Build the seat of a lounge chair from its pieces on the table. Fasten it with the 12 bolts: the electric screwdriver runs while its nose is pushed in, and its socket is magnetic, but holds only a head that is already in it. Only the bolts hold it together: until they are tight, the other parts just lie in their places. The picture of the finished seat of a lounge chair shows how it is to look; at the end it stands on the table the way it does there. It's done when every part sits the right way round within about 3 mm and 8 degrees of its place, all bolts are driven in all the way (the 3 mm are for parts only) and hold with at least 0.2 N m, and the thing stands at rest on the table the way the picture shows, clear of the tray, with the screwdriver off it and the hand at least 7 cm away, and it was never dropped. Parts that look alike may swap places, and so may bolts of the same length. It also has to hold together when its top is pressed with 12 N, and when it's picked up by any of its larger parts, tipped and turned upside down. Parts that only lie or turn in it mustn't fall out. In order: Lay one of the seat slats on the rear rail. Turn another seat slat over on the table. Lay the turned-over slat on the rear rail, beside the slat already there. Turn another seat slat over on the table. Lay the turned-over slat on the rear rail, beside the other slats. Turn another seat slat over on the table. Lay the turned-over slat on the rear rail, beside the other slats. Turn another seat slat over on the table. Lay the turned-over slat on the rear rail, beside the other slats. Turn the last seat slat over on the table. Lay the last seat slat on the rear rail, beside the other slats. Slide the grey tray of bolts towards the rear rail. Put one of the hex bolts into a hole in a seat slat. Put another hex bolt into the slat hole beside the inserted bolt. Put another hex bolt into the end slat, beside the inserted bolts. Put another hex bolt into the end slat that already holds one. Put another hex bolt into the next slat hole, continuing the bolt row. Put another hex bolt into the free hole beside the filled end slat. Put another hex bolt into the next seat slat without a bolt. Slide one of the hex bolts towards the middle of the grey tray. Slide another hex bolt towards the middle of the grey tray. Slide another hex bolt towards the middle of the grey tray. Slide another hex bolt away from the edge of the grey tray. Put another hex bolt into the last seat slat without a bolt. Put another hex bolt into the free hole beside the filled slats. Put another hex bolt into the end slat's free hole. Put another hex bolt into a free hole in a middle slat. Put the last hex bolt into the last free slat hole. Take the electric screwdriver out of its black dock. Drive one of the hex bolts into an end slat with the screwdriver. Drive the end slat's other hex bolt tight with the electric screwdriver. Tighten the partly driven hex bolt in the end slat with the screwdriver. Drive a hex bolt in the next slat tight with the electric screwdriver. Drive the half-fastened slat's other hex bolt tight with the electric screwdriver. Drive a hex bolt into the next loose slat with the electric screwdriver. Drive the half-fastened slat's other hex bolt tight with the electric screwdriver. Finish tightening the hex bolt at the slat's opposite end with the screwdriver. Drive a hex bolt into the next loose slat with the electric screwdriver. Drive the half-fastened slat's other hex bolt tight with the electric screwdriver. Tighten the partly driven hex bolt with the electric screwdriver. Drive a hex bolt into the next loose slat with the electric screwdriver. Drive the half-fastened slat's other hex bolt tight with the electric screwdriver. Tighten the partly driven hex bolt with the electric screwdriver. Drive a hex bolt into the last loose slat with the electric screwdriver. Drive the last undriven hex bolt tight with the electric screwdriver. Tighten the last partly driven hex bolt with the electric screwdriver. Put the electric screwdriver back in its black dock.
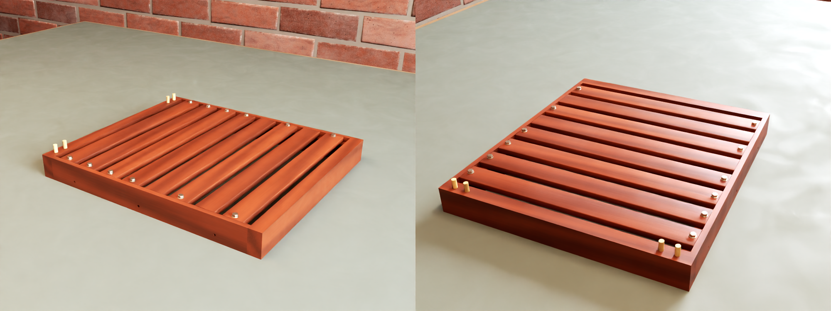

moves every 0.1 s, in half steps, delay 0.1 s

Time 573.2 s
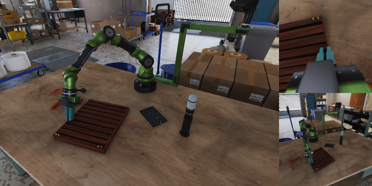C533 R409637398489594467405500530011e454545472

hold
hold
hold
hold
hold
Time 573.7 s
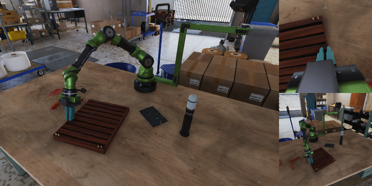C533 R409637398489594467405500530011e454545472

hold
hold
hold
hold
hold
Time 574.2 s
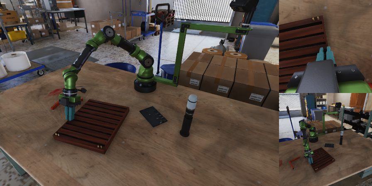C533 R409637398489594467405500530011e454545472

hold
hold
hold
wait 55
R500498500
R502494501
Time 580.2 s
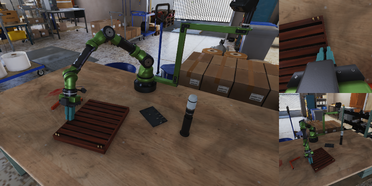C533 R409637398489594467405500530011e454545472

R503486499
R505478498499500497500
R514472496501502494511
R532468492499504488500
R553468485499508481500
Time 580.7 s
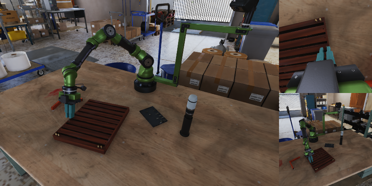C533 R410633398491594467405502531011e456543473

R577476482501510473500
R597484479504512468500
R606488480507514465500
R609492483508514464500
R606496489511514463500
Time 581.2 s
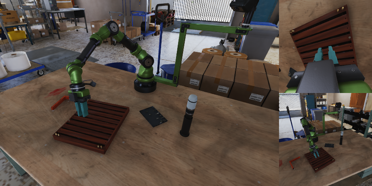C533 R433627393512594469412525541022e460539471

R606500493515514463500e502502488
R609500499519514465500
R609502508523512465500
R609504513527512467500
R608506519530512469500
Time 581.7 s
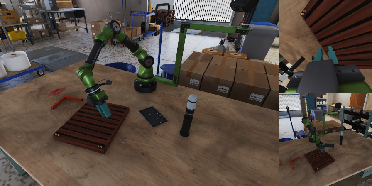C533 R463626392540589480431544558022e463538468

R605506524535512469500
R600508529537512470500
R598510537541510474500
R595512544544508478500
R589522550547506480500
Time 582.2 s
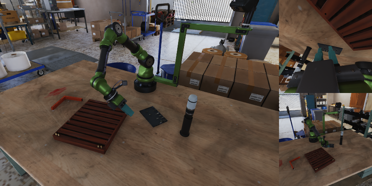C533 R492628399563577503451537579022e466540460

R584528551550504483500e501528464
R576524549545504488500
R561518544536502492500
R540512531525500495500
R523508517515500497500
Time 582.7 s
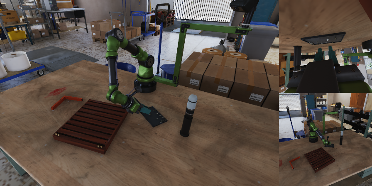C533 R514634413574561530458506591022e468545451

R510504507
R504502502503500499500
hold
hold
hold
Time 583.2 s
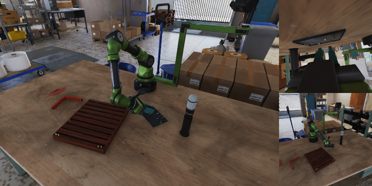C533 R517636415575557534458500591022e469547449

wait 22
R500500500500500500489
R500504500
R500508500500498500500
R499514502500496500500
R500518504500494500500
R500518504500494500500
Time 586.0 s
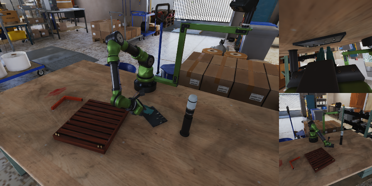C533 R517638415574557536457500590011e468548448

R499516502
R499514502498498499500
R499512502
R500508500
R500506500
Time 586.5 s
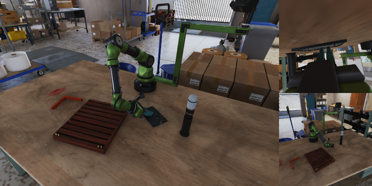C533 R517642416573557537454501589011e468551446

R502506501
hold
hold
R500502500499500502489
hold
hold
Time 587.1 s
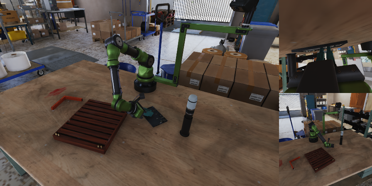C533 R517642416573557537454501589011e468552446

hold
R500502500500500500500
hold
hold
hold
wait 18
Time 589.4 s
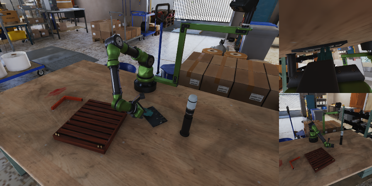C533 R517642416573557538454500589006e468552446

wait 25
R500500500
R500494500
R498484499499500502500
R495472497
R484464496498506508500
R468460492493512517500
R447458485490518527500
